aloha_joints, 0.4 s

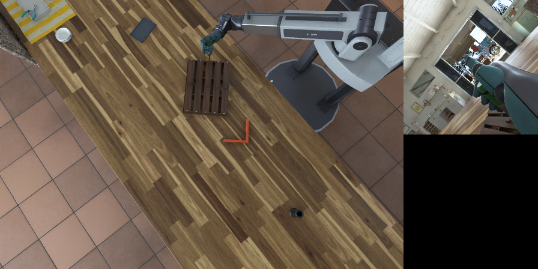R joints 56 70 159 102 -81 -24, 583 -384 235, 52 85 10, 84 -52 12, 0, tips 66 95 79, 21 40 79, 5 36 76, -11 35 75, -28 39 75. Torso joints 663. Base. Camera 1005 122 1434, -11 -17 -98, -79 61 -2
[0.970, 1.226, 0.159, 1.787, -1.419, -0.416, 0.00, 0.066, 0.095, 0.079, 0.021, 0.040, 0.079, 0.005, 0.036, 0.076, -0.011, 0.035, 0.075, -0.028, 0.039, 0.075, 0.663, 0.000, 0.000, 0.000]

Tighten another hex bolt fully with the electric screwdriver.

[0.970, 1.220, 0.161, 1.784, -1.419, -0.425, 0.00, 0.064, 0.096, 0.080, 0.022, 0.039, 0.073, 0.005, 0.036, 0.070, -0.011, 0.034, 0.069, -0.028, 0.039, 0.072, 0.663, 0.000, 0.000, 0.000]
